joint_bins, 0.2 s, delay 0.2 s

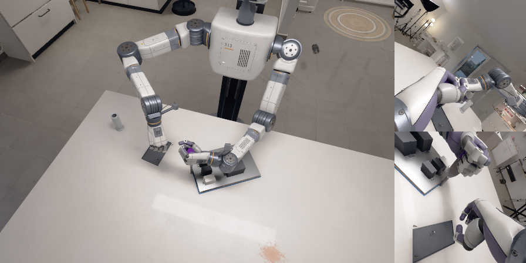R joints 80 51 -85 97 73 -63 4, 590 -230 889, -5 -23 -97, 74 65 -19, 4, tips 18 33 106, 18 61 108, 6 43 74, -10 40 66, -21 39 59. L joints 40 -1 -25 62 111 -59 -3, 591 -124 973, -49 -87 4, -86 47 -20, 0, tips 37 -65 102, 20 -36 71, 5 -34 71, -9 -29 69, -21 -28 69. Torso joints 652. Base. Camera 1045 81 1784, -54 -16 -83, -30 95 2

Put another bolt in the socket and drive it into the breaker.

128 128 128 128 128 128 128 9 128 128 128 128 128 128 128 128 128 128 128 128 128 128 128 129 128 129 126 129 127 127 0 128 128 128 128 128 128 128 128 128 128 128 128 128 128 128 128 128 128 128
